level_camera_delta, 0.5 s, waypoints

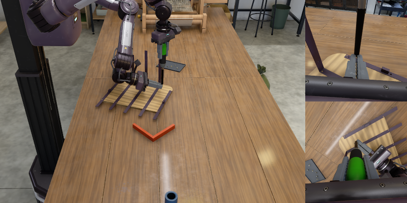R 49 665 1348, 0 100 0, -69 0 -73, 30. L 37 835 1346, 94 33 6, 6 1 -100, 2. Base. Camera 1655, 0 57 82, 100 0 0

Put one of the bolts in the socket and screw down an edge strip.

R500499500501500500470 L500501500500500500508 B500500500
